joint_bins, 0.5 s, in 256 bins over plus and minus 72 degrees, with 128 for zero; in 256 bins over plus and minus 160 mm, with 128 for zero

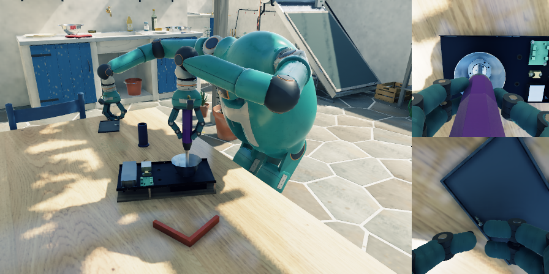R joints 67 82 -59 80 96 -80 65, 482 -465 34, -11 6 -99, 61 -78 -12, 7, tips 0 -13 129, 12 11 131, -12 11 131. L joints 90 65 -53 116 -88 101 47, 444 182 188, 2 1 -100, 92 -40 1, 23, tips 0 20 145, 12 -20 146, -12 -19 146. Torso joints 428. Base. Camera 892 1031 590, -48 -78 -39, -86 52 1

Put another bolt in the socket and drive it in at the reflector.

130 129 124 128 129 130 186 15 128 128 128 128 128 128 128 128 128 128 128 128 128 128 128 128 15 128 128 128 128 128 128 128 128 128 128 128 128 128
